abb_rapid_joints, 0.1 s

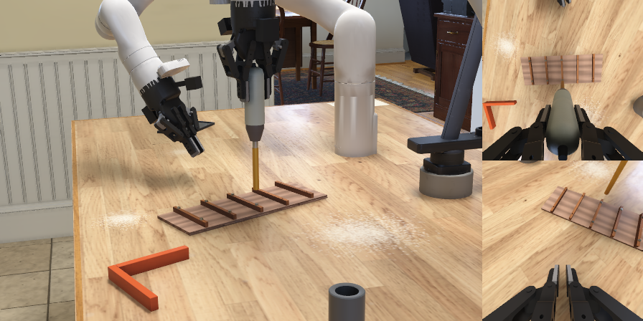R joints -23 58 -44 86 9 69 122, 462 -206 85, -43 38 -82, 65 76 0, 10. L joints 29 25 -21 91 9 66 17, 382 16 235, 0 0 -100, -94 -35 0, 36. Camera 678 1230 450, -21 -94 -27, -97 22 -3
T_ROB_R: MoveAbsJ [-23.0,57.8,-44.0,86.1,9.4,69.2,122.1], vmax, fine, tool0;
T_ROB_R: g_MoveTo 10.0;
T_ROB_L: MoveAbsJ [29.4,24.5,-21.3,91.1,9.4,66.0,17.0], vmax, fine, tool0;
T_ROB_L: g_MoveTo 35.6;

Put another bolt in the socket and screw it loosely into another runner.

T_ROB_R: MoveAbsJ [-26.1,55.7,-43.1,87.2,13.5,70.2,126.1], vmax, fine, tool0;
T_ROB_L: MoveAbsJ [29.5,24.4,-21.3,91.0,9.4,66.2,17.0], vmax, fine, tool0;
T_ROB_L: g_MoveTo 25.8;
